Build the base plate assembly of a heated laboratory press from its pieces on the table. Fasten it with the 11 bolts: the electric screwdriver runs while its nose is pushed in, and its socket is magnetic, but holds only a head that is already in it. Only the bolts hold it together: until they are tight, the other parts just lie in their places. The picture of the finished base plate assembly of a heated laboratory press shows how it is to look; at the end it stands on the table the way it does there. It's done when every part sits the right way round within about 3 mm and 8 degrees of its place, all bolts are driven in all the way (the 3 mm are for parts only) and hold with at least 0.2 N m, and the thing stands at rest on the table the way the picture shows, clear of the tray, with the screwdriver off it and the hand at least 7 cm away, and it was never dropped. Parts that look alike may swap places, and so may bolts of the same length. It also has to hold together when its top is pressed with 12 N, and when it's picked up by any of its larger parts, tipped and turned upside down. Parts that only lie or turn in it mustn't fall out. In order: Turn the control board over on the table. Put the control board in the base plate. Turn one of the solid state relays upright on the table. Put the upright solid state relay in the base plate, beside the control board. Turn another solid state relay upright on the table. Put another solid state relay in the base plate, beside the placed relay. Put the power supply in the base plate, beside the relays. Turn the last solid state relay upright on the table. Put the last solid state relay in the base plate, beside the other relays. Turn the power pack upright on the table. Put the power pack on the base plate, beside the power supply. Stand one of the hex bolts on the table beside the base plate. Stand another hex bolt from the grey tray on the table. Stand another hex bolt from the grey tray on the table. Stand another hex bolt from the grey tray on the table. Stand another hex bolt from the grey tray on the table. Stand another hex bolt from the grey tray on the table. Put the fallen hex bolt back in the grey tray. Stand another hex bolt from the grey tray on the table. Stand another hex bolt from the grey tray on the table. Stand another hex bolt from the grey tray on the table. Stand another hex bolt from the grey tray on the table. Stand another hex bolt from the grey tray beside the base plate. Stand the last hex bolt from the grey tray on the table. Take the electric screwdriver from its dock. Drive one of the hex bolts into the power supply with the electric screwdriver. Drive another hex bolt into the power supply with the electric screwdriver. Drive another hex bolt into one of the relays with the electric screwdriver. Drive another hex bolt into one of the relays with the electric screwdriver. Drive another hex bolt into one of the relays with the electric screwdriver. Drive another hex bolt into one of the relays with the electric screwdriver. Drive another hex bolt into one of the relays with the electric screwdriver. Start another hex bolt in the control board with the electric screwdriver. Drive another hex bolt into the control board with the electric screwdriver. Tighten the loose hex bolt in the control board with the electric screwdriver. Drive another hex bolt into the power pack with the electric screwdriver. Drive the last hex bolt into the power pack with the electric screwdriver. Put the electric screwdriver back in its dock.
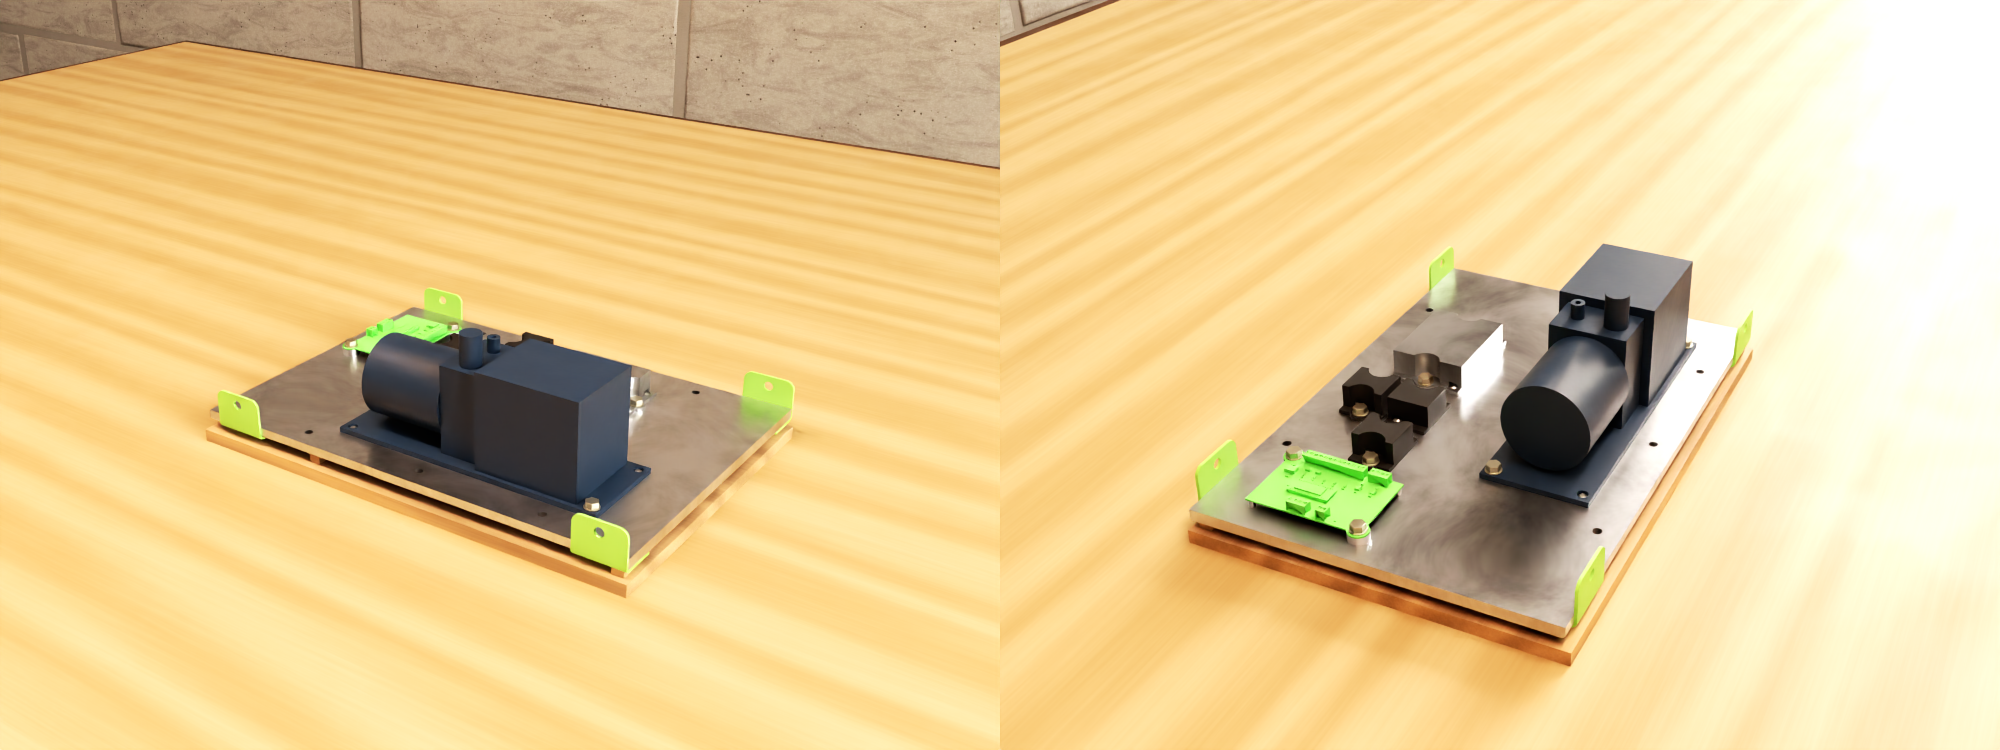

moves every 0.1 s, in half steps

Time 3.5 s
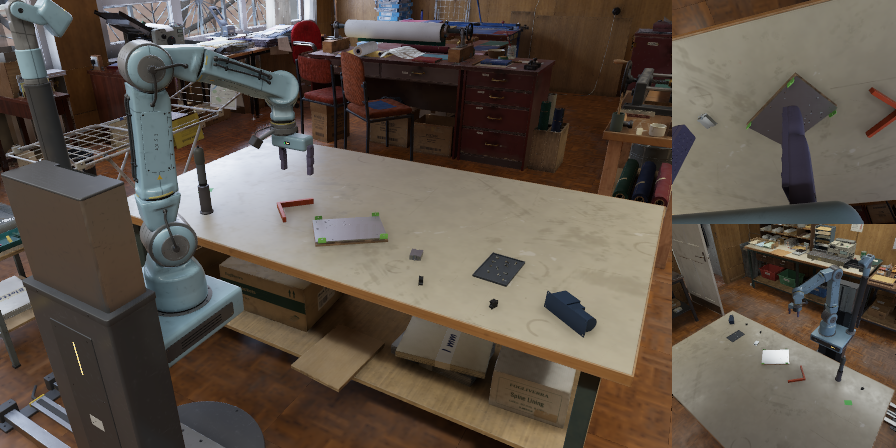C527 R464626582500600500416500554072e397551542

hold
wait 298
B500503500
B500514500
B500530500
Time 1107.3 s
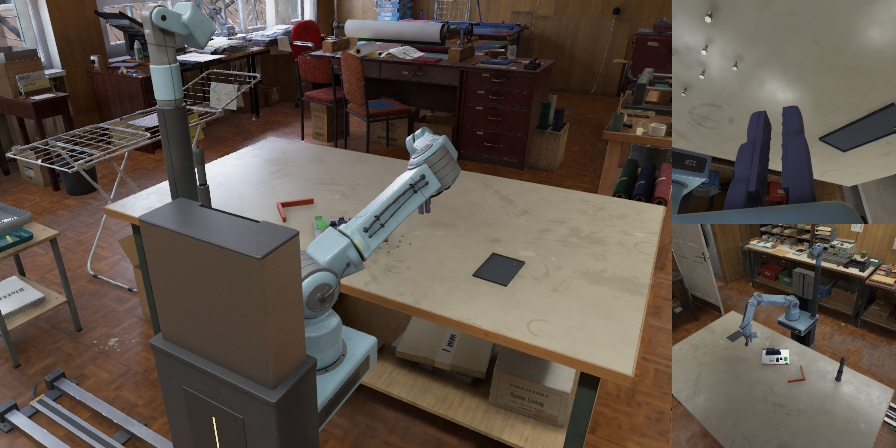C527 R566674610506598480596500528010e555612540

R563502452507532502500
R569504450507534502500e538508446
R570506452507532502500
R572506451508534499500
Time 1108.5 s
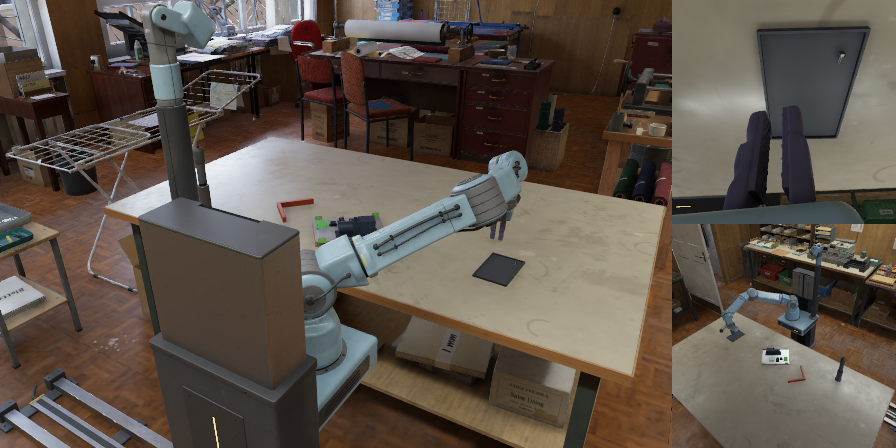C527 R612681578498600497589500454011e573621509

R554536461505526496500e517532471
R539534473503518497500
R524528483501510497500
R509514495502504499500
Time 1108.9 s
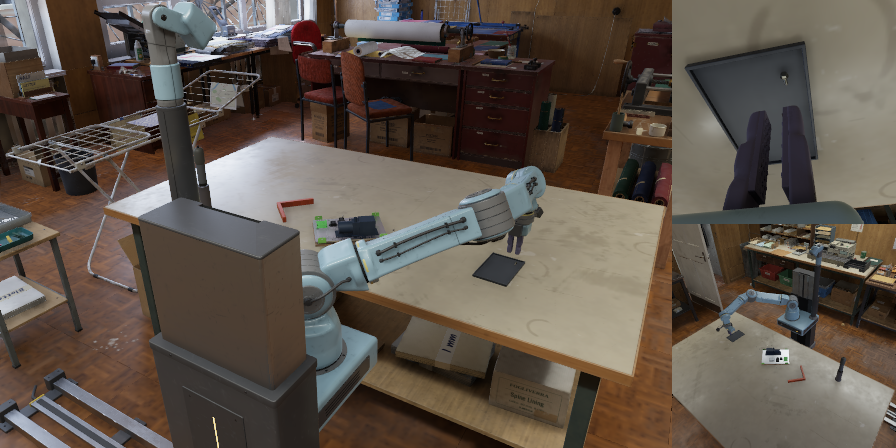C527 R621689572500600499581500442011e576626505

R502504499502502499500
R500500500
hold
hold
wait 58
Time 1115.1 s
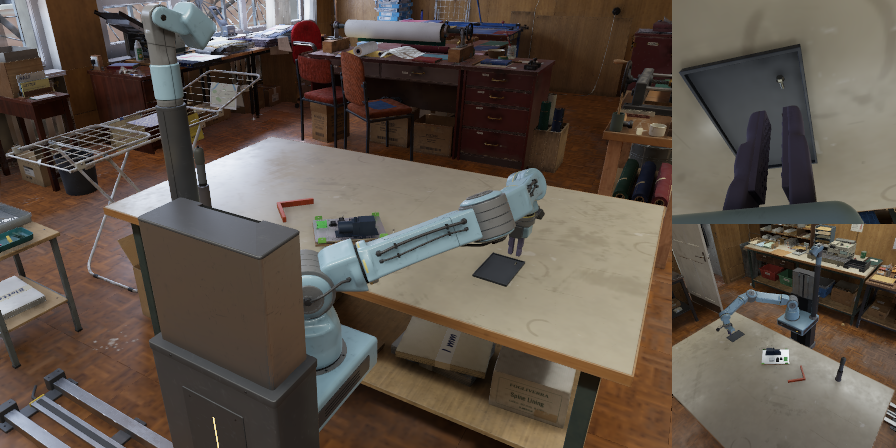C527 R621689572500600500581500441011e576627504

R500506500
R500512500
R503520501498502501500
R504526501
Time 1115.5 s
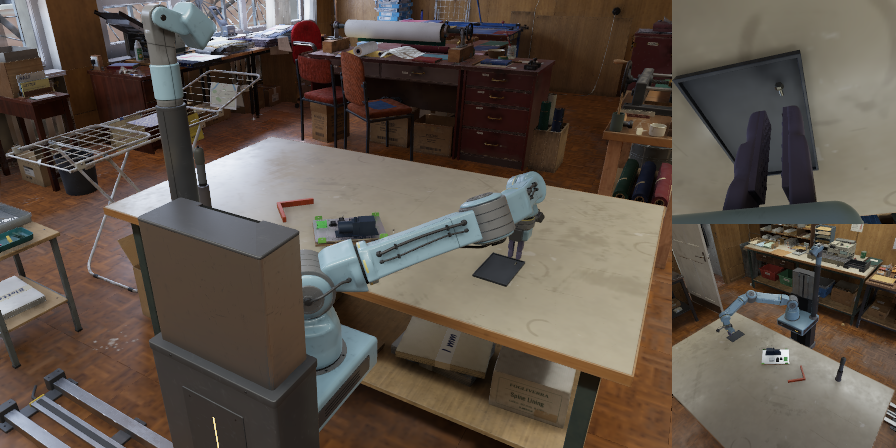C527 R621692572500600500580500440011e576628505

R504530499
R501526497
R500518500
R500510500
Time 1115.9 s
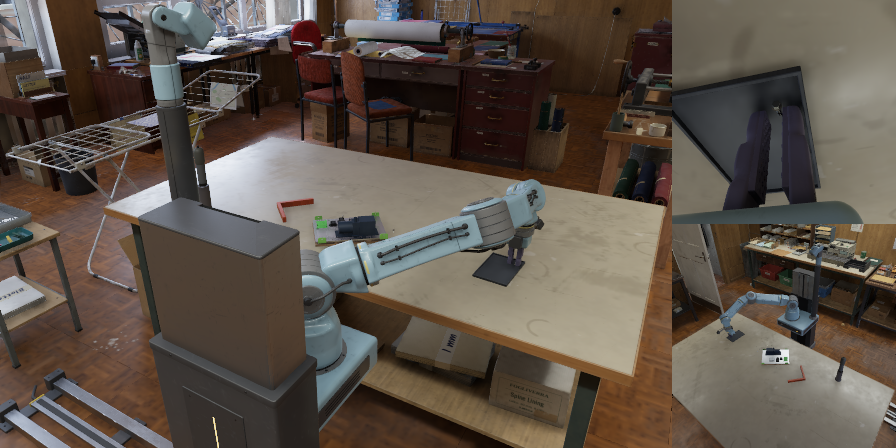C527 R622697572500600499580500440011e577631505

R500504500
R500502500
hold
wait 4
R500500500500500500490
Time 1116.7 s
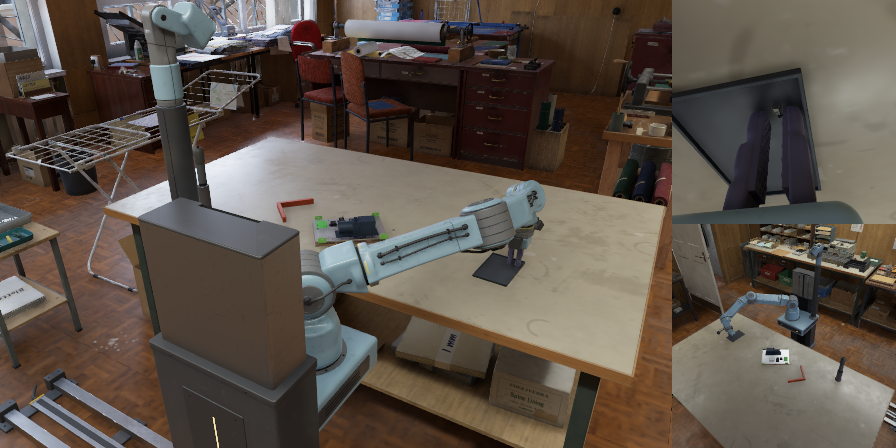C527 R622698572500600499580500440011e577631505

hold
hold
hold
hold
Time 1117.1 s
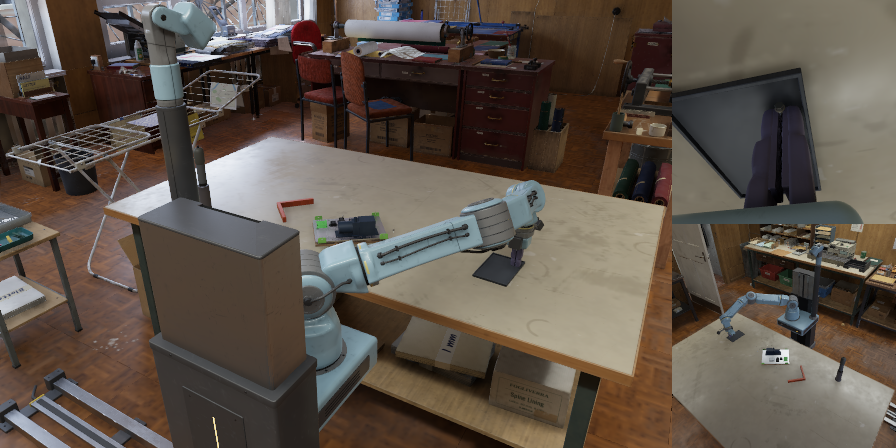C527 R622698572500600499580500440001e577631505

hold
hold
hold
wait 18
R500498500
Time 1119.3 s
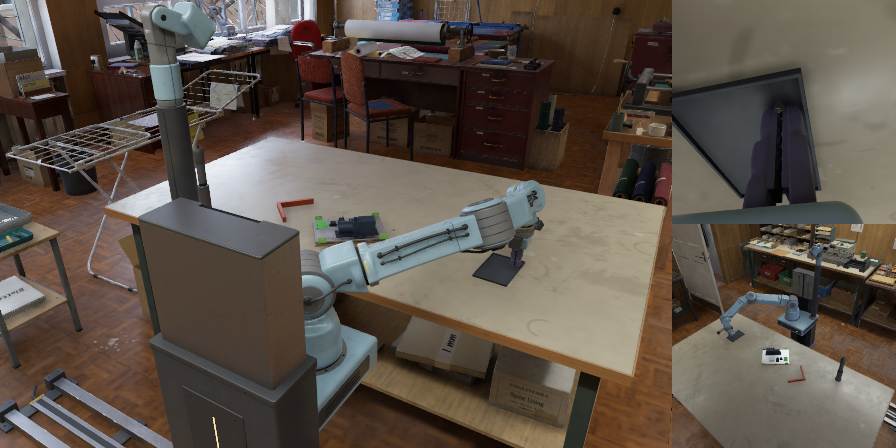C527 R622698572500600499580500440002e577631505

R500494500
R500490500500496500500
R499486498500488500500
R497488499500480500500
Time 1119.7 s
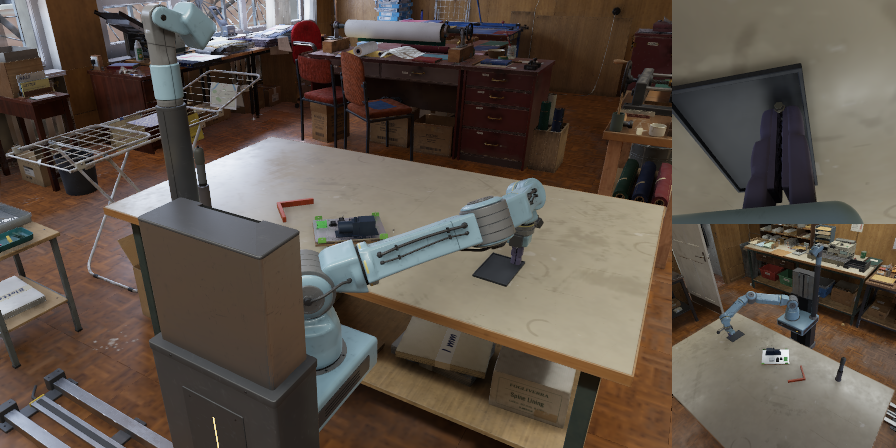C527 R621696572500600499583500444002e577630505

R497492499500472500500e501500496
R496496499500468500500
R495498498500466500500
R497498499500464500500
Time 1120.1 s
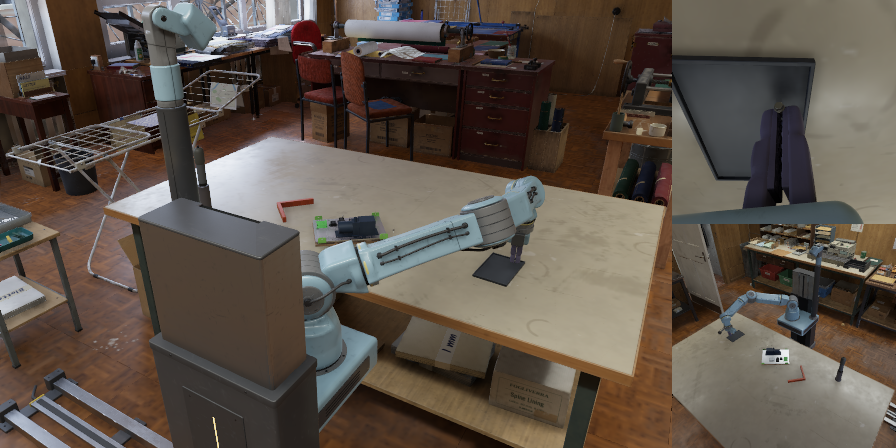C527 R621694571500600500593500464002e577629504

R497500499500464500500
R495500498500466500500
R495498498500466500500
R496498499498466501500e501502496
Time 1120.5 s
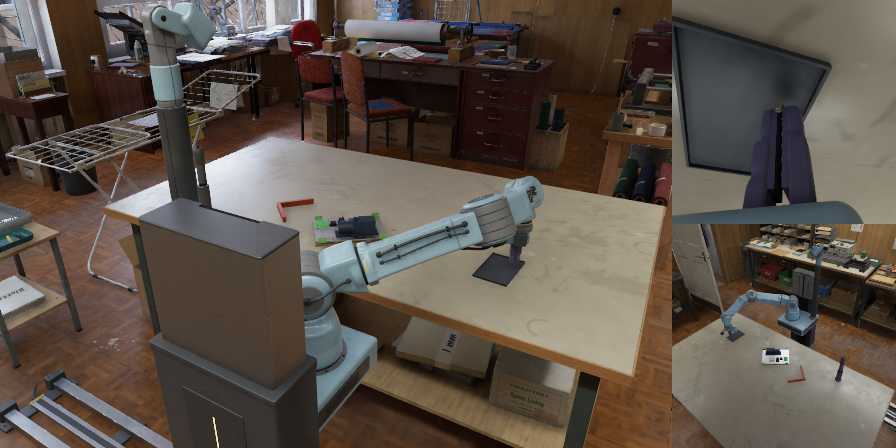C527 R620694571500600500600500490002e576628503

R496500499498464501500
R497502497500466500500
R497500497500466500500
R495500498500466500500
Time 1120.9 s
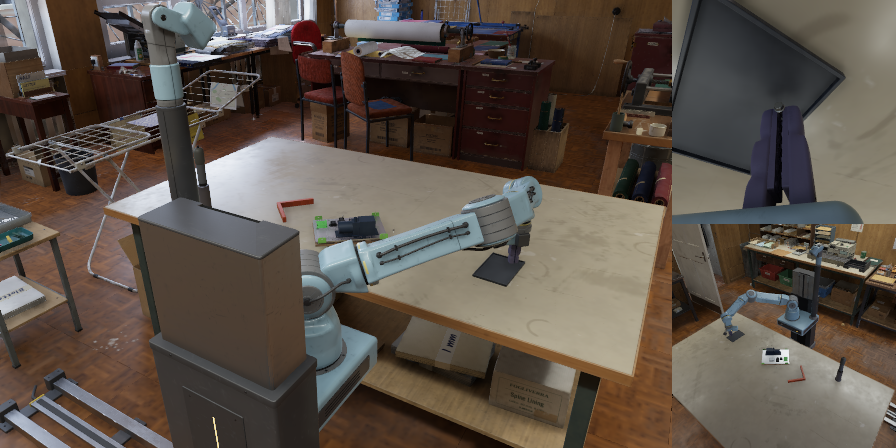C527 R619694570500600499599500517002e577628502

R496500499500466500500
R497500499500466500500
R496500499500466500500
R495500498500464500500e502502493
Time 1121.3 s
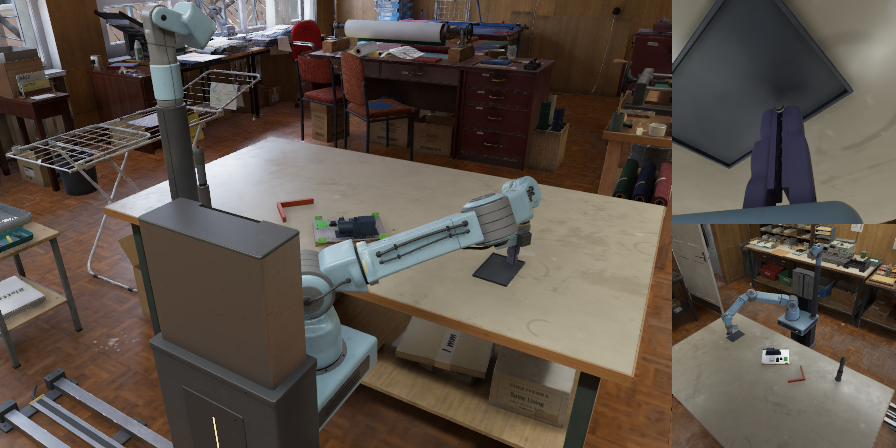C527 R618694570501600500591500542002e577627502

R495500498500464500500
R496502499500466500500
R496500499500466500500
R495502498500466500500
